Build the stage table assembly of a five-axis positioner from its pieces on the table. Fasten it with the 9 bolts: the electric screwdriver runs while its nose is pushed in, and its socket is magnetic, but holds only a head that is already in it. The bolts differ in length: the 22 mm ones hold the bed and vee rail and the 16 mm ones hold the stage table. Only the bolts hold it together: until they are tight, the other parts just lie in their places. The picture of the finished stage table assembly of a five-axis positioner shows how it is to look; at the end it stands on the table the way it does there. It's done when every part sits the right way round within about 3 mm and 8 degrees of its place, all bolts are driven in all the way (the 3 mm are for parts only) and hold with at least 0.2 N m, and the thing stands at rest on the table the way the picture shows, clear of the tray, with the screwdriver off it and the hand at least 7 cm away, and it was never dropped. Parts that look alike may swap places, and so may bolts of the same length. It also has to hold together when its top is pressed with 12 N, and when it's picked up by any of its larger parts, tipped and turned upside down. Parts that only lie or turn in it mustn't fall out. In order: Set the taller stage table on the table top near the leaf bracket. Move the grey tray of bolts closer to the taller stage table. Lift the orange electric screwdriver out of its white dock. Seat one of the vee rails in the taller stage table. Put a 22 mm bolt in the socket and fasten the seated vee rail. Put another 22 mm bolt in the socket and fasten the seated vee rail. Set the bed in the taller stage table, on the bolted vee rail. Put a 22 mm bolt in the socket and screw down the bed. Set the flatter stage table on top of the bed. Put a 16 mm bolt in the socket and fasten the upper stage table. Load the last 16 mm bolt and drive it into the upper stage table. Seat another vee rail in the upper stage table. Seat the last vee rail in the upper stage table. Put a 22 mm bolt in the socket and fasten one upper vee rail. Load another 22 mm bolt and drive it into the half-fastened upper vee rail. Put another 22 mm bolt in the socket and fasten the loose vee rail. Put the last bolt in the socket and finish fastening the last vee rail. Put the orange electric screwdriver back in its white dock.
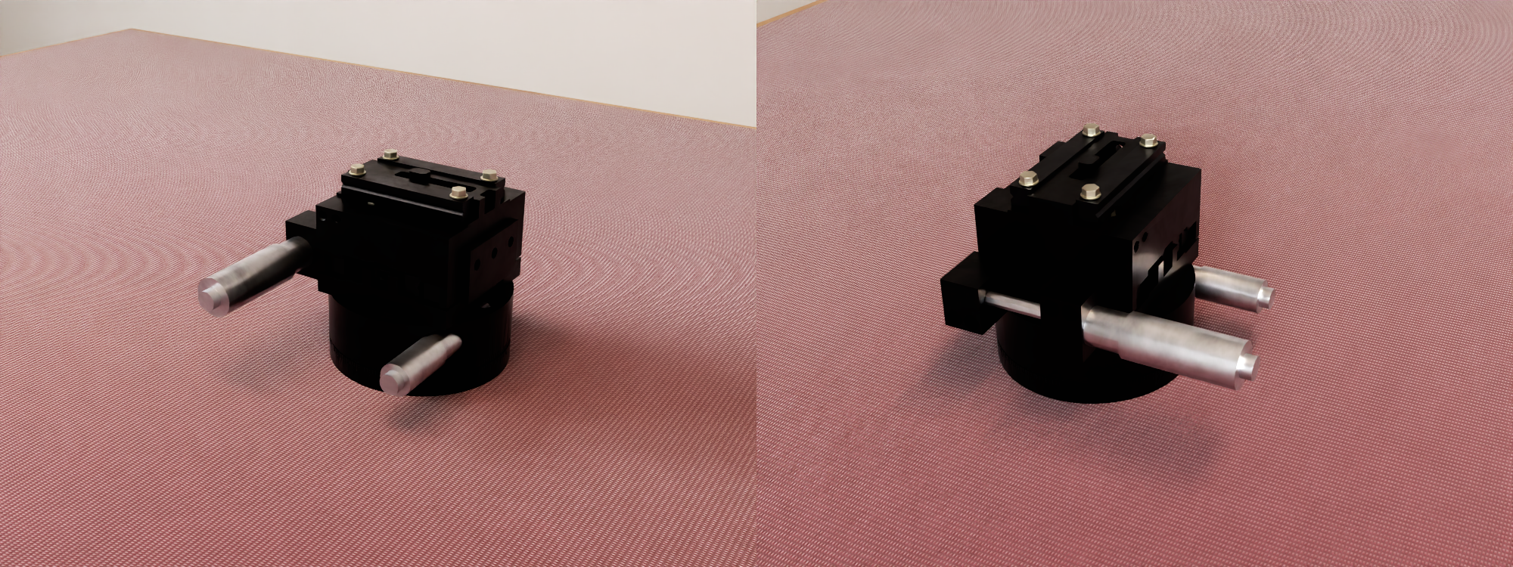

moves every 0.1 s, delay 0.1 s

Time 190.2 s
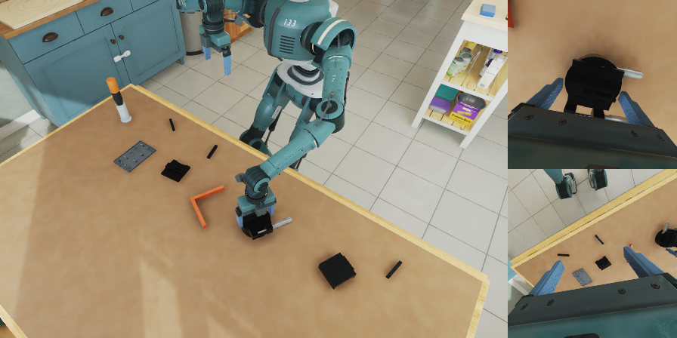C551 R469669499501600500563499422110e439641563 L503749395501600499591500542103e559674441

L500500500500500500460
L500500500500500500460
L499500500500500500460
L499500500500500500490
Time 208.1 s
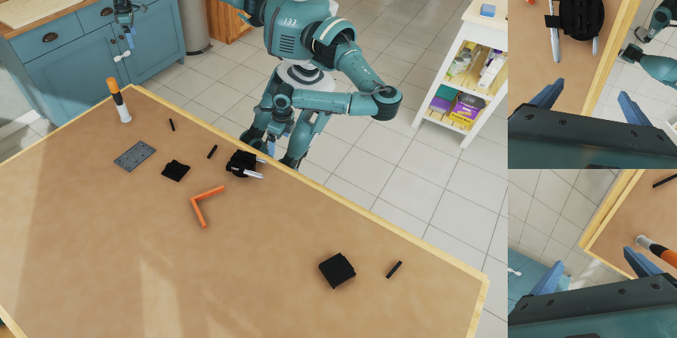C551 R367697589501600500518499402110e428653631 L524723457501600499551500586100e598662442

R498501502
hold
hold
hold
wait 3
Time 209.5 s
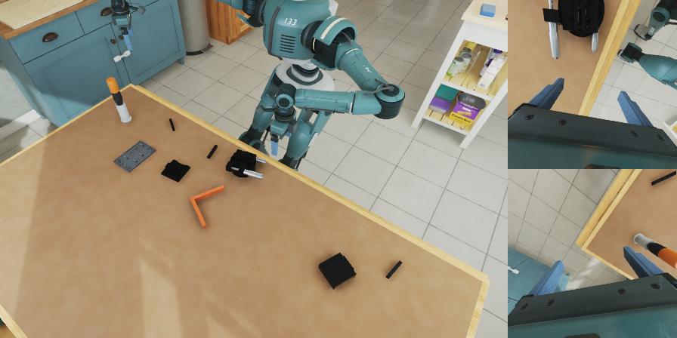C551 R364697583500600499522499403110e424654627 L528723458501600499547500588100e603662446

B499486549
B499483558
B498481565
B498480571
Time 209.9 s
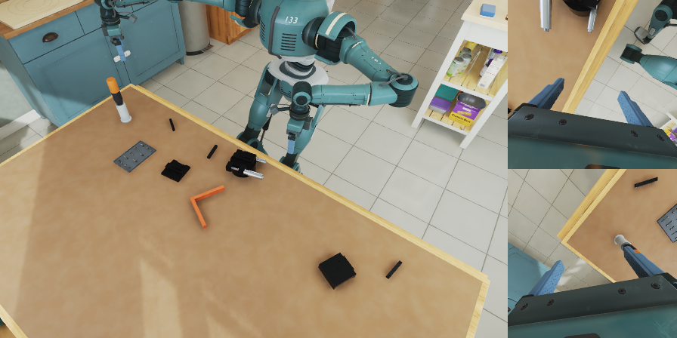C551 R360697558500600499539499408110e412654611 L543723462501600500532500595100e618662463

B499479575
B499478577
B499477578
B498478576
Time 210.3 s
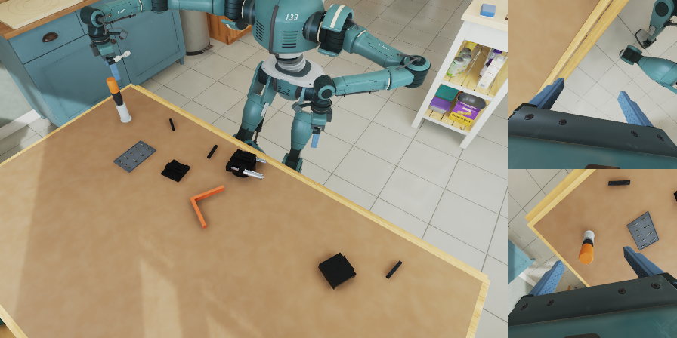C551 R362697522500600500559499419110e400654586 L562723472501600500509500600100e635662490

B498479574
B499480569
B499482563
B499484555
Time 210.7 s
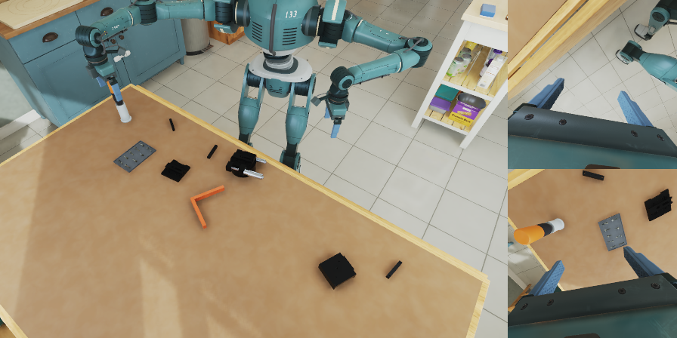C551 R370697491501600500575499433110e394654561 L576723484501600500488500599100e644662518

B499487547
B499490537
B499493527
B499496515
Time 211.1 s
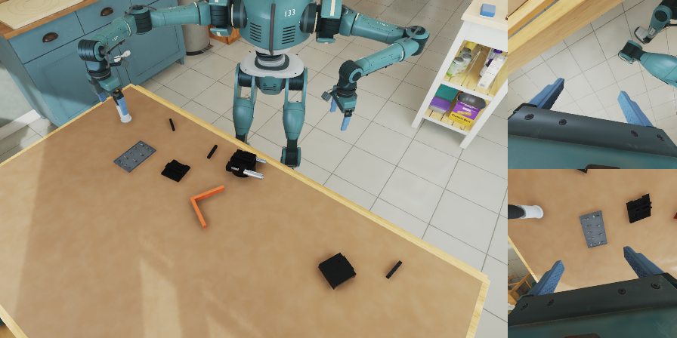C551 R378697476501600500582499442110e393654549 L583723491501600500477500597100e646662531

hold
hold
hold
hold
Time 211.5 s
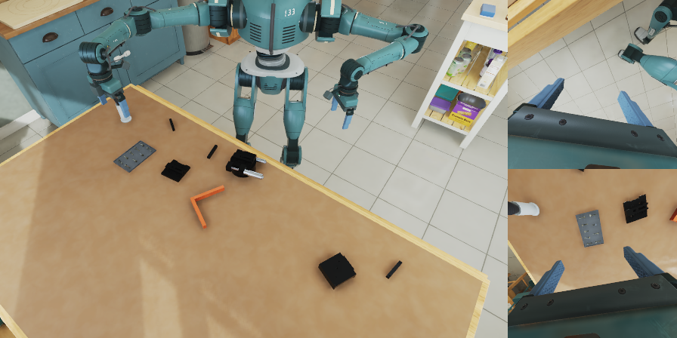C551 R379697474501600500582499443110e393654547 L584723493501600500475500597100e647662535

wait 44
R500503500
R500514500
R500527500
R499538501
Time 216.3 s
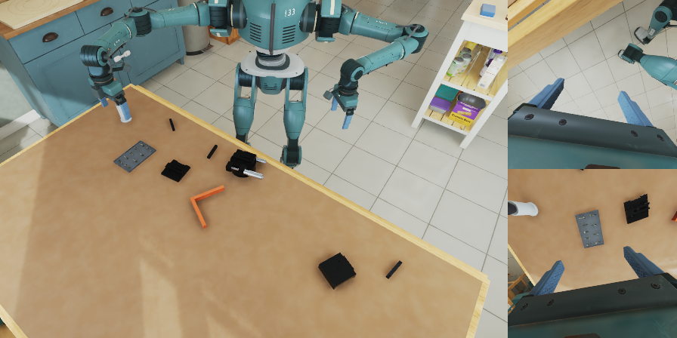C551 R379703474501600500582499443110e393656547 L584723493501600500475500597100e647662535

R499546502
R499550502
R499551502500501500500
R499551502
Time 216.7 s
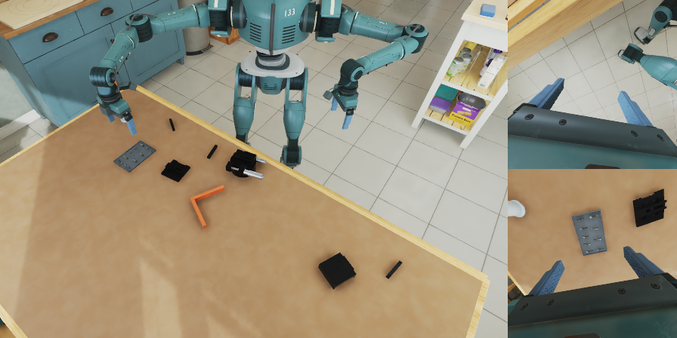C551 R378721475501600500582499443110e392661548 L584723493501600500475500597100e647662535

R499549501
R500542501500500499500
R500533501
R499523500500500500500
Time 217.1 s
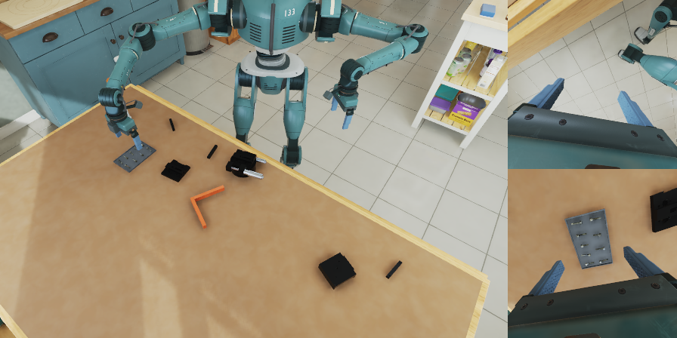C551 R378741475502600500582499443110e394668546 L584723493501600500475500597100e647662535

R499516500
R499511501
R500507501
R500504500
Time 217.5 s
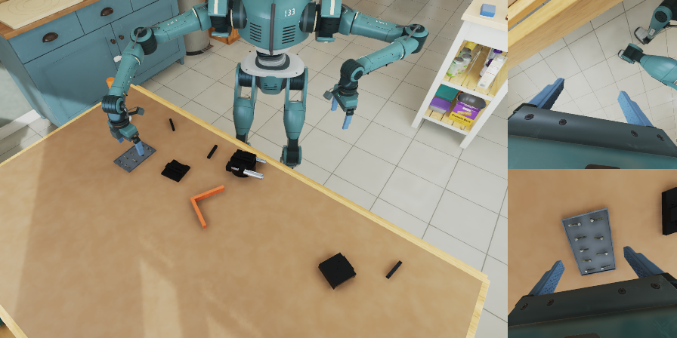C551 R378748475501600500582499443110e395671545 L584723493501600500475500597100e647662535

R500502499
R500501499
hold
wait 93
R500505501
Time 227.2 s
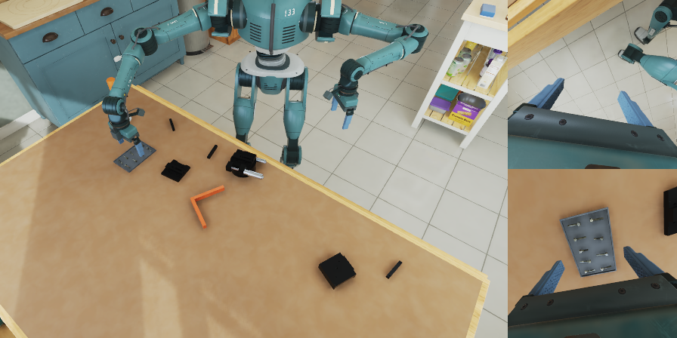C551 R378749475501600500582499443110e395672545 L584723493501600500475500597100e647662535

R501512501
R501517500
R500518500
R500516501
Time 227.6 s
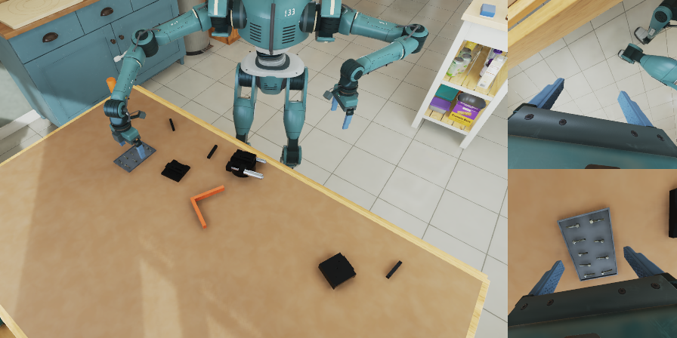C551 R378754475501600501582499443110e396675543 L584723493501600500475500597100e647662535

R500513500
R500509499
R500507500
R500505500
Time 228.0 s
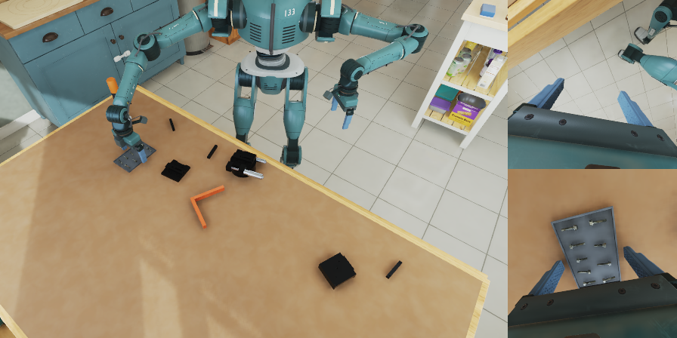C551 R378759475501600500582499443110e397677542 L584723493501600500475500597100e647662535

R500503500
R500501500
hold
R500500500500500500460
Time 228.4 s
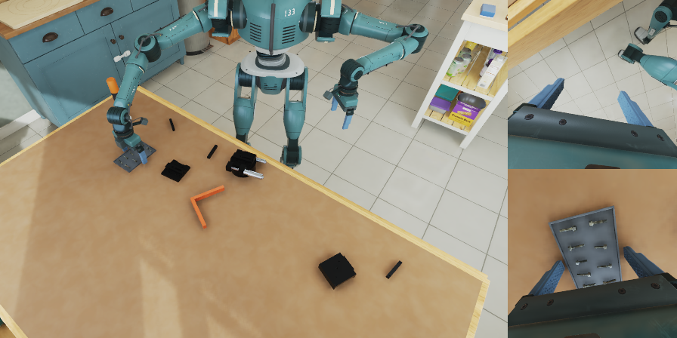C551 R378761475501600500582499443110e398677542 L584723493501600500475500597100e647662535

R500500500500500500460
R500500500500500500460
R500500500500500500460
R500500500500500500490
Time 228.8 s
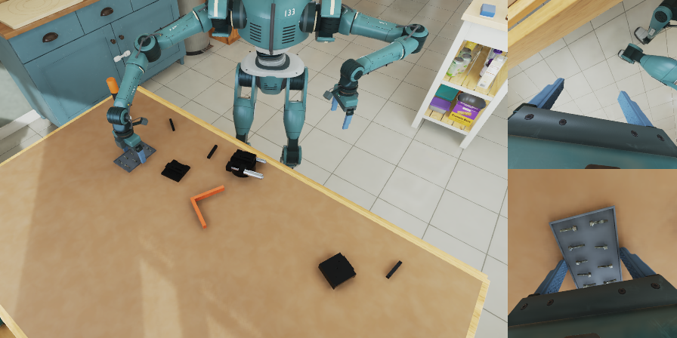C551 R378761476501600500582499443096e398677542 L584723493501600500475500597100e647662534

R500500500500500500490
R500500500500500500490
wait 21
R501497500
R501489500
R509481499500499500500
R525473498499496500500e492484508
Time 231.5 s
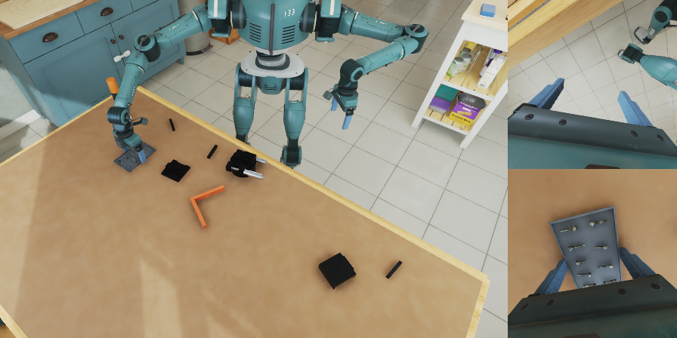C551 R378760476501600501582500443096e397677542 L584723493501600500475500597100e647662534

R541476497500492500500
R550481497500491500500
R553485497500491499500
R552485498500491499500
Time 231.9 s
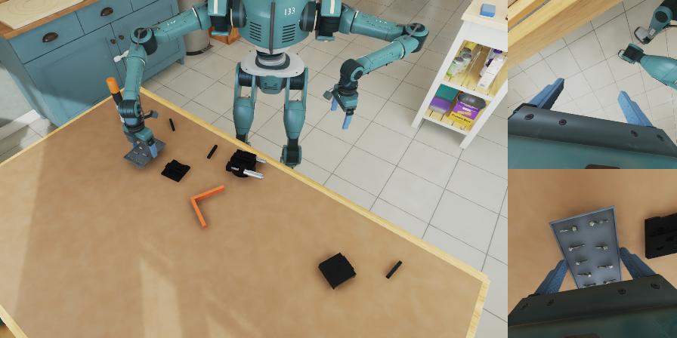C551 R394752475501600501587500451096e395672545 L584723493501600500475500597100e647661534

R551484499500490500500e502494493
R552483499500490500500
R553483499500491499500
R554483499500491499500
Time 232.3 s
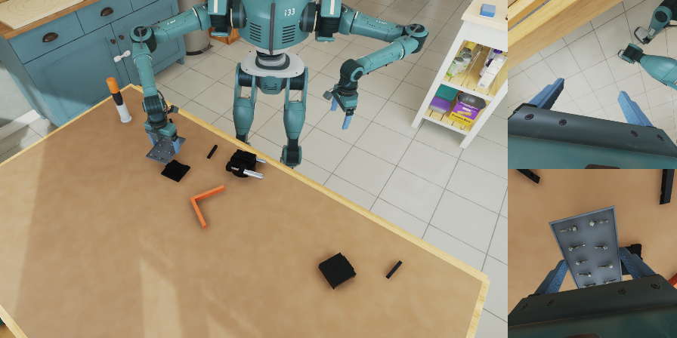C551 R416746474501600501593500464096e396670543 L584723493501600500475500597100e647662534

R554484499500490500500e511495481
R554485498500490500500
R551485498500491500500
R546486498500492499500
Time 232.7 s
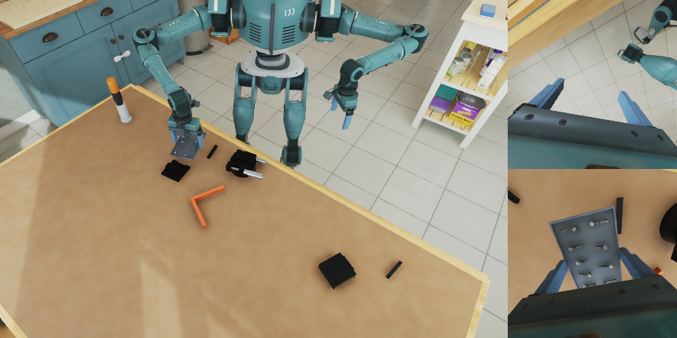C551 R439740474501600501597500478096e400668535 L584723493501600500475500597100e647662534

R538487499500493499500
R528489499500495500500
R518492500499497500500
R511494500500498500500
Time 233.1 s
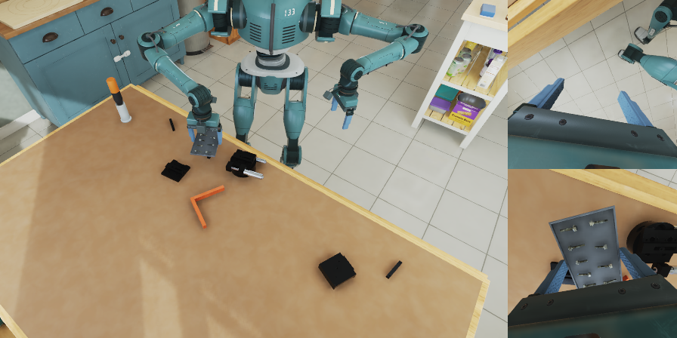C551 R457736473501600501599499488096e407668527 L584723493501600500475500597100e647662534

R507495500
R505495499500499500500
R504496500
hold
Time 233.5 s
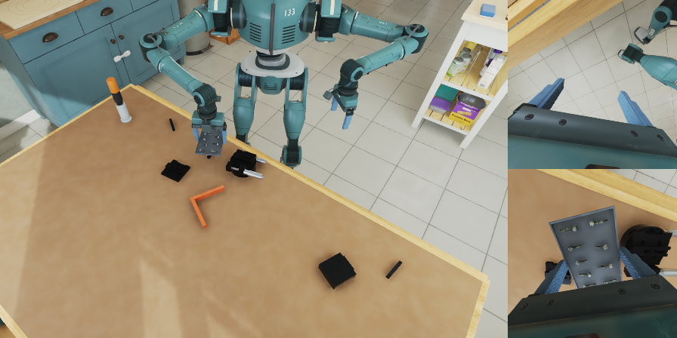C551 R460735473501600502599499490096e408668526 L584723493501600500475500597100e647662534

R501497500
hold
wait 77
B500501498
B501504490
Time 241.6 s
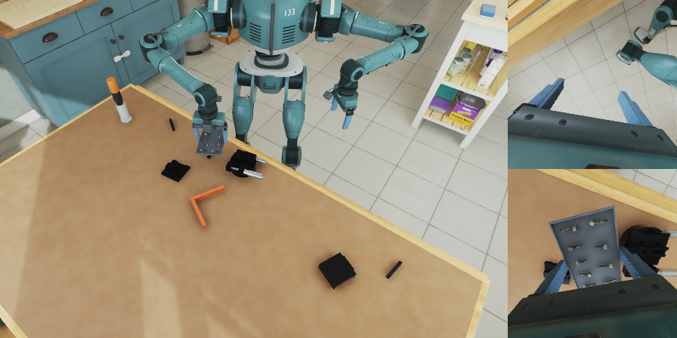C551 R460735473501600501600499490096e409668525 L584723493501600500475500597100e647662534

B503510477
B505516463
B507521450
B508525440
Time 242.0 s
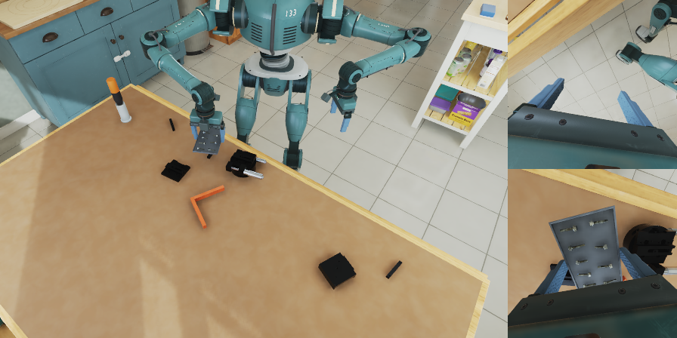C551 R457735476501600501599499484096e409668531 L582723487501600500481500598100e647662525

B509528433
B510530428
B511531427
B510530429
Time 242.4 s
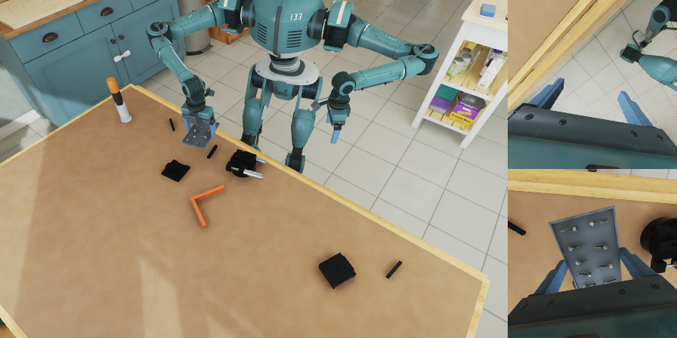C551 R447735485501600501594499465096e411668549 L572723472501600500501500600100e643662496

B509527434
B508524441
B507520451
B505515464
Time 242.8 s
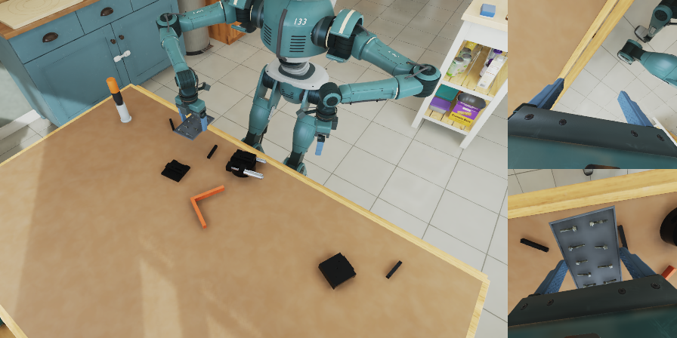C551 R440735497501600501584499446096e417668567 L559723458501600500521500598100e634662467

B503509478
B501503491
hold
hold
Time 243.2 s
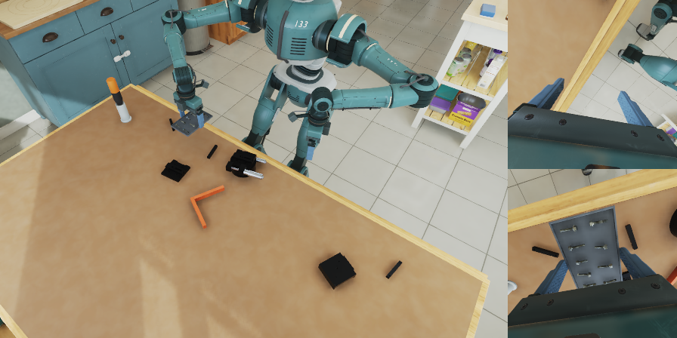C551 R437735501501600501580499440096e420668573 L553723454501600500529500596100e629662457

hold
hold
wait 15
R500498500
R501506500
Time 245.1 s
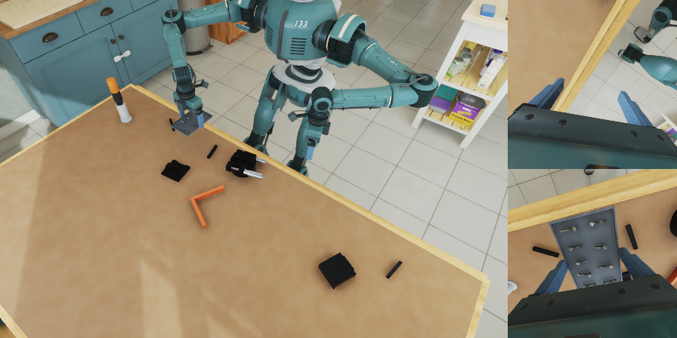C551 R437735501501600501580499440096e420668573 L553723454501600500529500596100e629662458

R501516499
R500528498
R499535498
R500536499501499500500
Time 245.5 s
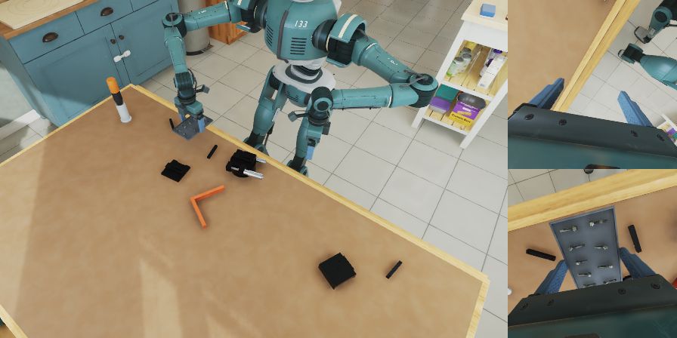C551 R437743500501600501580499440096e421671571 L553723454501600500529500596100e629662458

R500530499
R501522499
R501514500
R501507500
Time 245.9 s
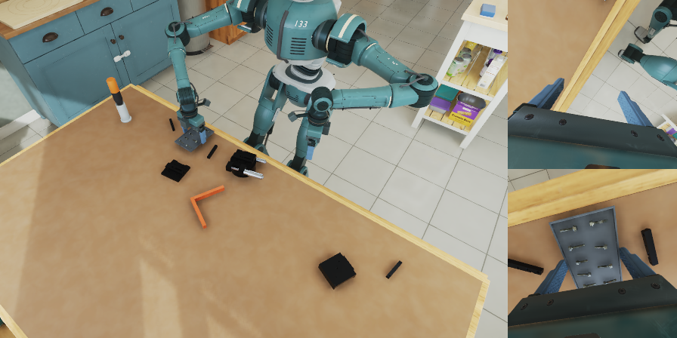C551 R437758500502600502581500441096e423678569 L553723454501600500529500596100e629662458

R501504500
R501501500
R500502500500500500514
hold
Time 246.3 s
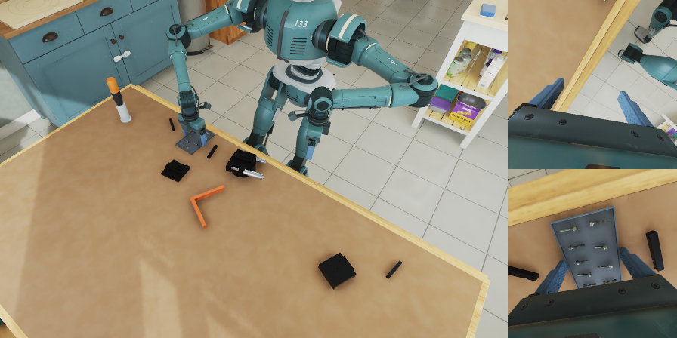C551 R437761500502600501581499441096e423680568 L553723454501600500529500596100e629662458

R501502501
hold
hold
hold
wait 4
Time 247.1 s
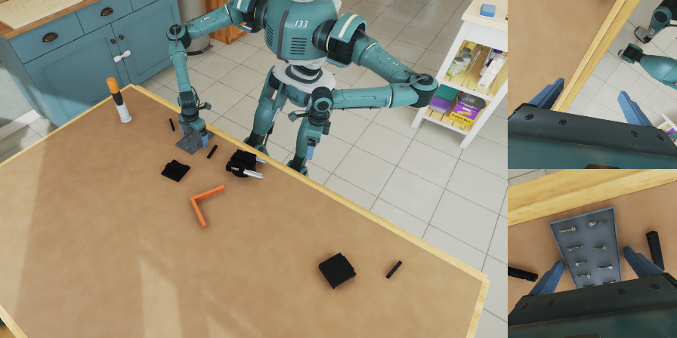C551 R438761500502600501581499441110e424680568 L554723454501600500529500596100e629662458

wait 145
R500498500 L497499498500499500497
R500491500 L487495492500497500507
R500483501500503500500 L476491485500494500490
R500477508500512500500 L466487479500491500494
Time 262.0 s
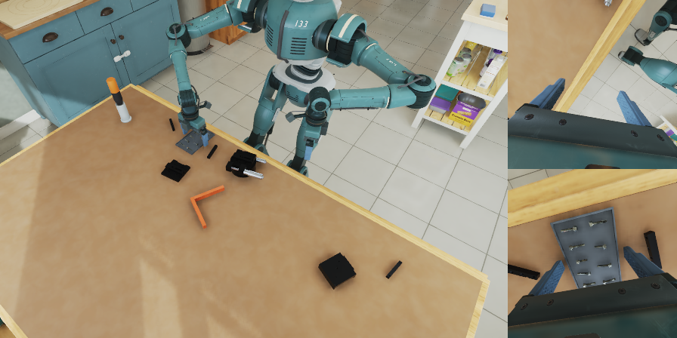C551 R438758500501600501580500440110e423679568 L550721452501600500525500597096e626662456

R500475516500522500500 L460484476500490500494
R500476523500531500500 L458483474500489500500
R500479526500536500500 L459484474500489500494
R499480527500537500500 L459484473499489500500e458491490
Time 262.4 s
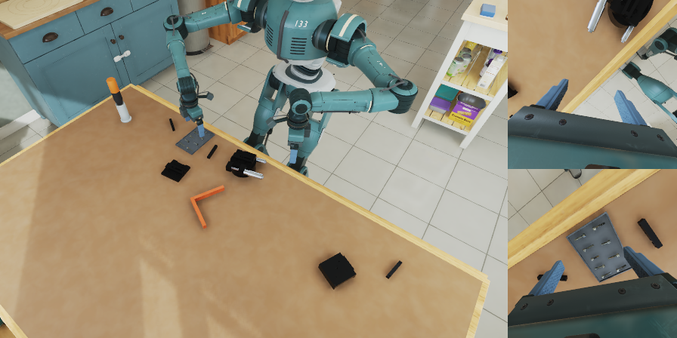C551 R438748508502600500553499415110e420675576 L533715441502600501510499600081e610661449

R500480527500537500500 L459484473499489500494
R500479527500538500500 L459485473499489501500
R500480528501538500500 L459485473499489501495
R500479528501538500500 L459483473499489500500
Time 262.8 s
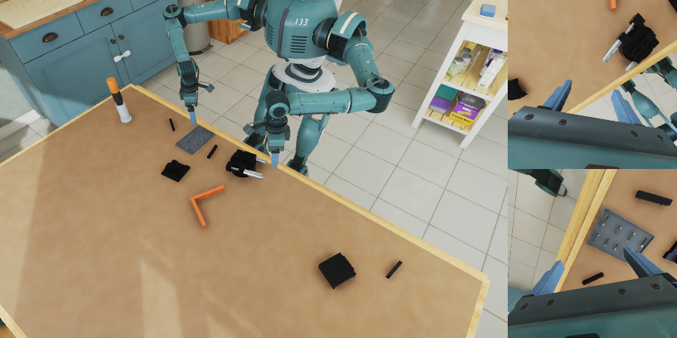C551 R438739520501600499499499400110e418670589 L515708429501600501493499600070e591658445

R501479528500537500500 L461483474499490500496
R501480528500537500500 L466485477499491501500
R501481526501536500500 L472487482499492501500
R500484522500531500500 L479490486499495500500
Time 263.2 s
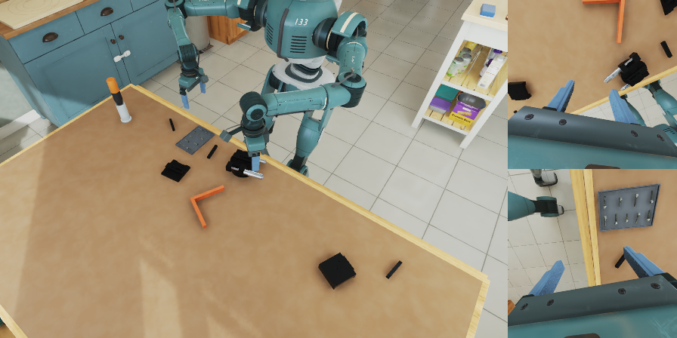C551 R438730532500600499446499416110e418667602 L499701419501600501478499598065e570654447

R500487519500525500500 L486493489499497500500
R500491513500518500500 L491496493499497500500
R501494508501512500500 L495497496499498500503
R500496506501507500500 L496498497
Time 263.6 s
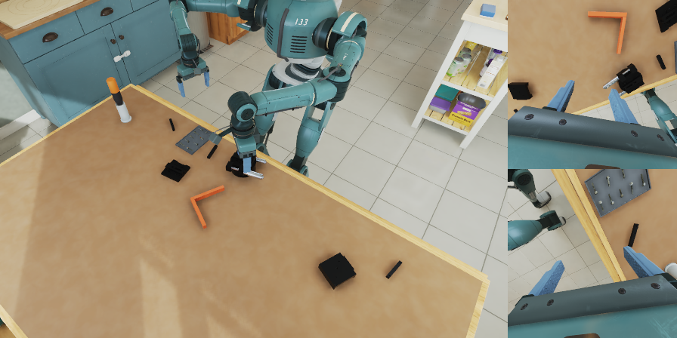C551 R439725539499600499420499441110e420664612 L493698415501600501473500596067e558652451

R500497504500504500500 L498498498500500500495
R500498502500503500500
R500499501500502500500
R500500501500501500500
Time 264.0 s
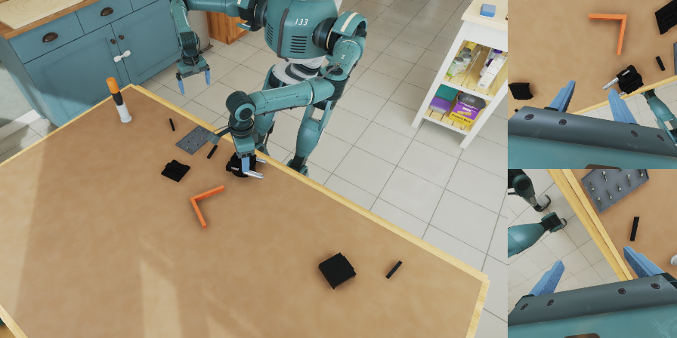C551 R439724540499600499417499445110e421664613 L492697414501600501473500596062e557652451

R500500500
hold
hold
R500500500
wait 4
L499500500
hold
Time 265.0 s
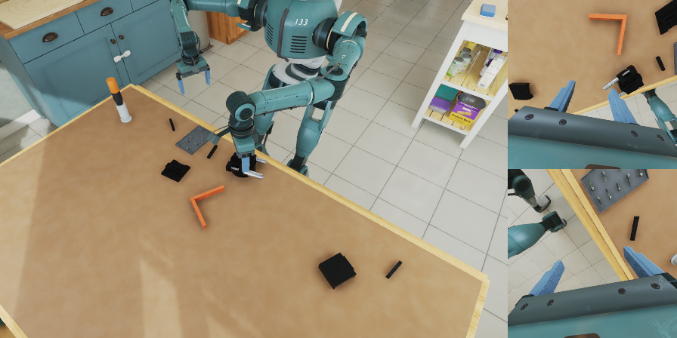C551 R439724540499600499416499445110e421664613 L492697414501600501473500596062e557652451

hold
hold
hold
B501497493
B502490481
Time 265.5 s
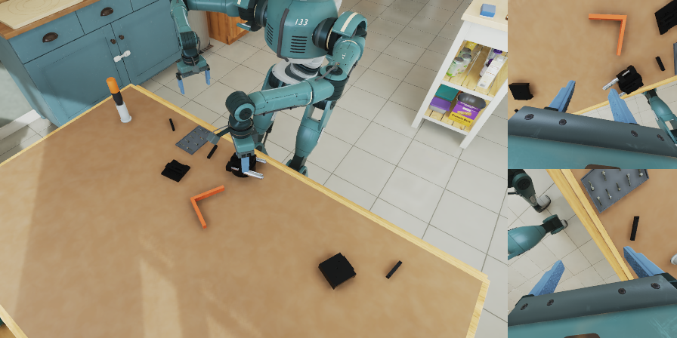C551 R439724541499600499416499445110e421664613 L492697414501600501473500596062e557652452

L499500501 B503482466
B504476454
B505471445
B505468439
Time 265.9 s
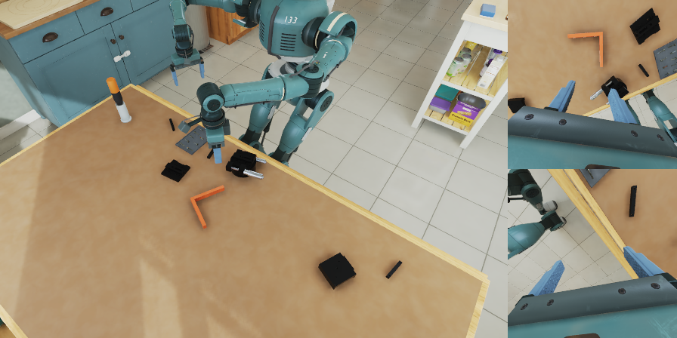C551 R427724560499600499410499457110e419664635 L463697428501600501486500599062e532652456

B505467437
B504469439
B504472445
B504476454
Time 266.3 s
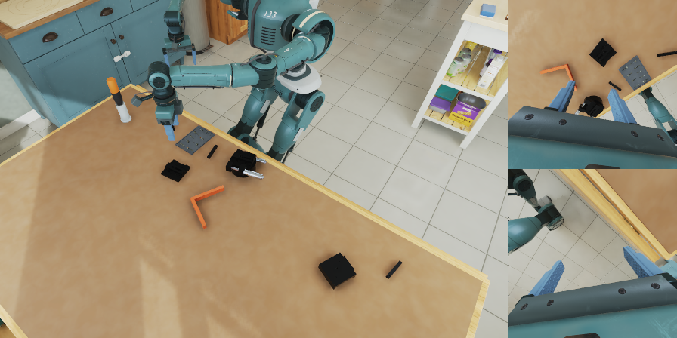C551 R417724587499600499404499472110e421664658 L430697450502600500503500600062e507652465

B503482466
B502490480
B501496491
B504495487
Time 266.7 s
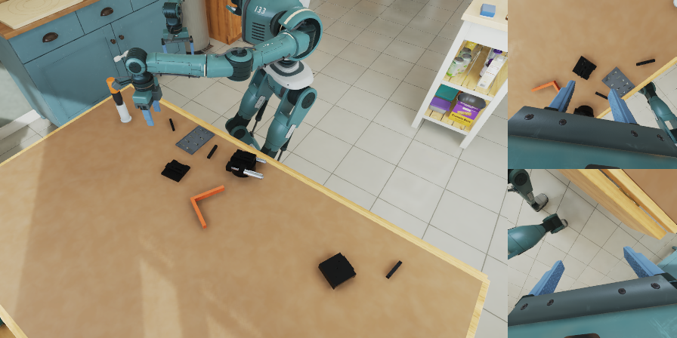C551 R413724602499600499402499481110e424664675 L414697465502600500512500599062e489652474

B508488472
L498500502500500500500 B513480455
B516474443
L499500501 B518470436
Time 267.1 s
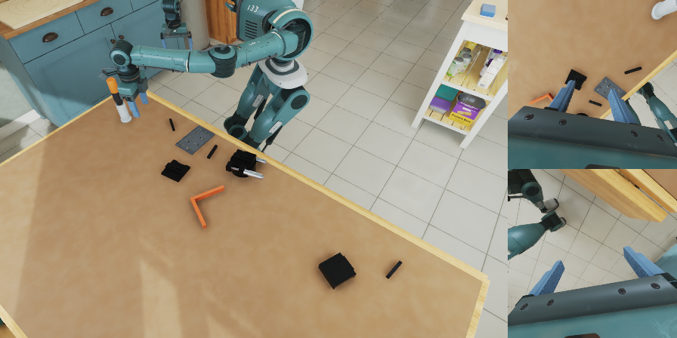C551 R409724616499600500400499491110e426664685 L397697479501600500521500598062e475652479

B519468433
B518470435
B516474442
B513479452
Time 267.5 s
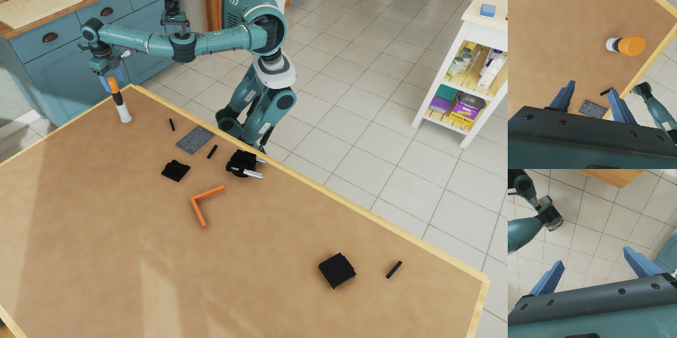C551 R404724646499600499401499511110e435664711 L365697514502600500540500592062e442652499

B509485467
B505493484
hold
hold
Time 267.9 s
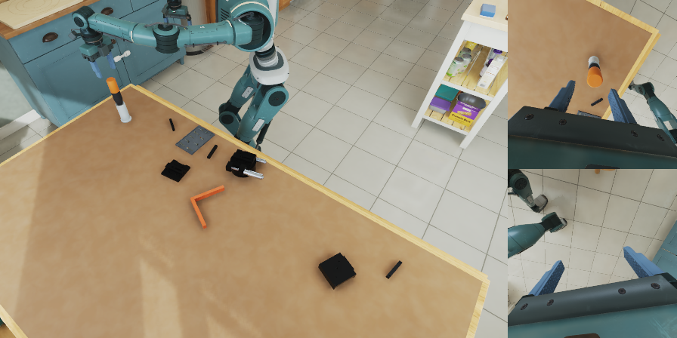C551 R404724659499600499402499519110e442664723 L354697531501600499548500588062e426652512

hold
hold
hold
hold
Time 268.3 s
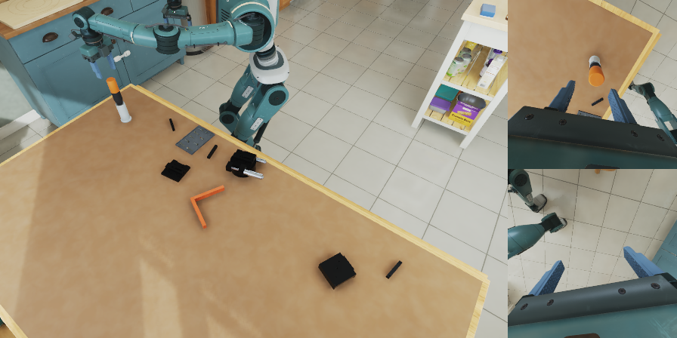C551 R404724658499600500402499519110e442664723 L354697530501600500547500588062e427652512

hold
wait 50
L500507502
L500515505
L500522505
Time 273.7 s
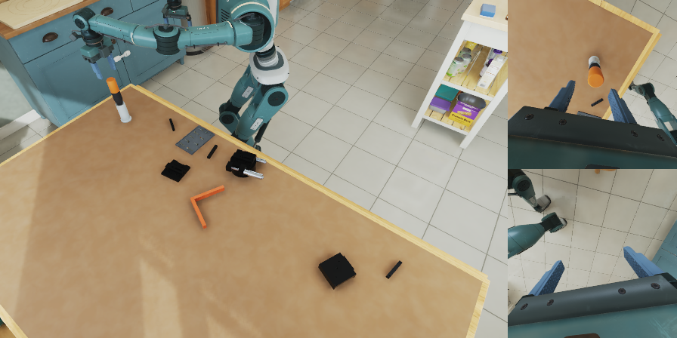C551 R404724658499600500402499519110e442664723 L354700531501600500547500588062e427653512

L500524505
L500523503
L500521501
L500520499
